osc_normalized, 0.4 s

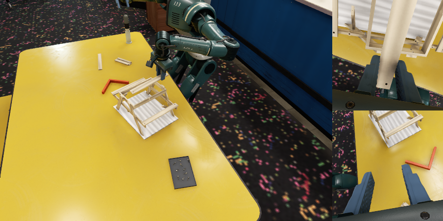R 410 -49 415, 1 71 -71, 100 -1 0, 42. L 361 425 235, -1 -17 -98, 30 -94 16, 24. Base. Camera 667 1276 885, -26 -66 -70, -93 37 0

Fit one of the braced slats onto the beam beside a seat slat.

[0.000, 0.000, 0.000, 0.000, 0.000, 0.000, 0.24, 0.006, 0.384, -0.264, 0.245, 0.013, 0.081, 1.00, 0.000, 0.000, 0.000]
